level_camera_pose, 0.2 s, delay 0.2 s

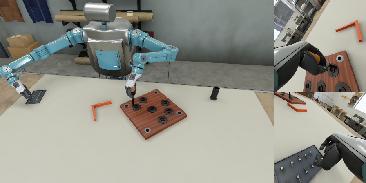R -770 751 897, 28 95 12, 52 -5 -85, 8, tips 18 31 107, 18 64 108, 7 44 74. L -51 663 791, 7 100 -4, 51 0 86, 20, tips 15 -23 124, 24 -59 126, 7 -57 126. Base. Camera 1550, -2 63 78, 100 3 0
R307688474528595512552495415008t500500500i500500500m500500500 L487666448507600496551500586020t500500500i500500500m500500500 B500500500

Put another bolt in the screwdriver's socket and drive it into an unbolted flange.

R309691475528595512552495415008 L488667448507600496551499586005t503482496i498512496m500505498
